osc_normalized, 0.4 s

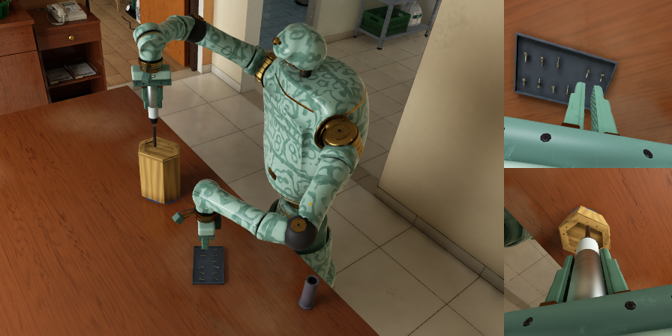R 545 -122 397, 0 0 -100, 98 -17 0, 31. L 479 187 60, 0 0 -100, -31 -95 0, 9. Base. Camera 835 1080 1133, -38 -69 -62, -90 42 9

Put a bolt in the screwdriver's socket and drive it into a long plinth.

[0.000, 0.000, 0.000, 0.000, 0.000, 0.000, 1.00, -0.004, 0.001, -0.108, 0.000, 0.000, 0.000, 0.82, 0.000, 0.000, 0.000]
